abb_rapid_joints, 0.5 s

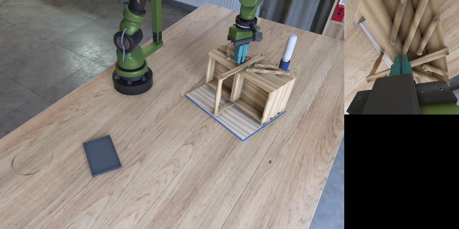R joints -14 18 8 94 -25 80 -150, 393 147 955, 0 0 -100, 50 87 0, 6. Camera 708 -728 1533, -41 59 -69, 82 57 1
MoveAbsJ [-13.9,17.8,8.2,94.2,-25.4,80.2,-150.1], vmax, fine, tool0;
g_MoveTo 6.0;

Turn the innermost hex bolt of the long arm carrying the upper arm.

MoveAbsJ [-20.0,17.7,0.7,94.5,-23.0,79.5,-96.1], vmax, fine, tool0;
g_MoveTo 0.2;
